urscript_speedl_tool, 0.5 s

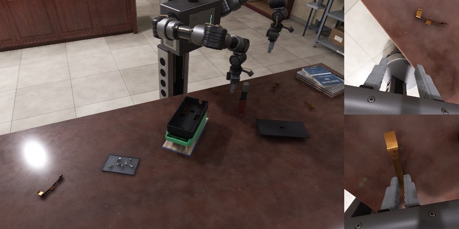R 355 868 1265, 0 100 1, -13 1 -99, 10. L 611 711 1488, 0 100 0, -48 0 -88, 50. Base. Camera 922, 0 64 77, 100 0 0

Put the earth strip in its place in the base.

speedl(in_tool([-0.093, 0.094, -0.118, -0.05, -0.09, 0.51]), a=5) # right
rq_move(255) # right
speedl(in_tool([0.000, 0.000, 0.000, 0.00, 0.00, 0.00]), a=5) # left
rq_move(138) # left
set_base([0.000, 0.000, 0.000])
